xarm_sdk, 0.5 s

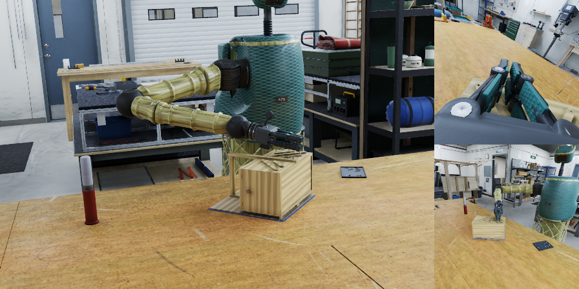R 769 -174 208, 67 72 -19, 73 -68 -1, 6. Base. Camera 2424 -895 626, -94 25 -22, 26 96 -5
arm.set_servo_cartesian([769.4, -173.5, 207.9, -177.2, -78.9, 44.3])
arm.set_gripper_position(46)
base.move(0.0, 0.0, 0.0)

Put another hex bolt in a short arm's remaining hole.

arm.set_servo_cartesian([768.9, -173.6, 204.8, -177.1, -78.9, 44.2])
arm.set_gripper_position(3)
